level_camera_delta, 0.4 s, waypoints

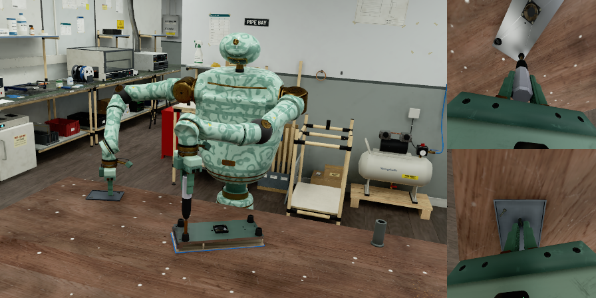R -463 732 1687, -1 100 -1, 24 0 -97, 10. L -94 525 1271, 0 100 0, 55 0 -83, 29. Base. Camera 1515, 2 29 96, 100 -5 0

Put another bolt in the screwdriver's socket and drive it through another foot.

R500508499500499500500 L500504500500500500490 B500500500
